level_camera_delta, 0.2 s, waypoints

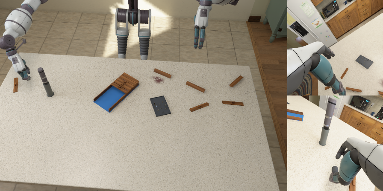R -750 1308 1229, 20 98 4, 30 -2 -95, 17, tips 24 32 133, 26 84 135, 9 54 92. L 300 936 1181, -1 100 0, 8 0 100, 119, tips 21 14 152, 30 -130 154, 6 -130 154. Base. Camera 1376, 1 77 63, 100 -1 0

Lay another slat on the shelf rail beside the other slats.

R448502487501506500499t500499500i500500500m500500500 L500500500 B500500500
